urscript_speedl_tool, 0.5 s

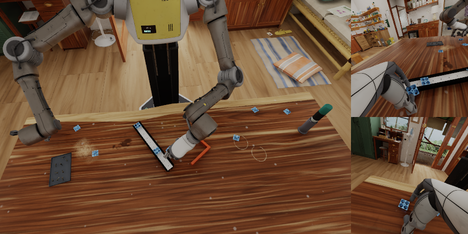R -680 832 476, -35 93 3, 10 1 100, 24, tips 15 22 122, 17 79 124, 7 47 80, -11 43 71. L -39 793 348, -29 93 24, 66 1 75, 11, tips 17 -32 122, 18 -70 123, 7 -47 72, -11 -46 63. Base. Camera 869, -2 83 56, 100 2 0

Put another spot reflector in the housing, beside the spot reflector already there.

speedl(in_tool([0.000, 0.000, 0.000, 0.00, 0.00, 0.00]), a=5) # right
rq_move(195) # right
set_thumb([0.000, 0.000, 0.000]) # right
set_index([0.000, 0.000, 0.000]) # right
set_middle([0.000, 0.000, 0.000]) # right
set_ring([0.000, 0.000, 0.000]) # right
speedl(in_tool([0.033, -0.075, 0.044, -0.14, 0.00, 0.35]), a=5) # left
rq_move(255) # left
set_thumb([0.000, 0.002, 0.000]) # left
set_index([0.000, 0.000, 0.000]) # left
set_middle([0.000, 0.000, 0.000]) # left
set_ring([0.000, 0.000, 0.000]) # left
set_base([0.000, 0.000, 0.000])
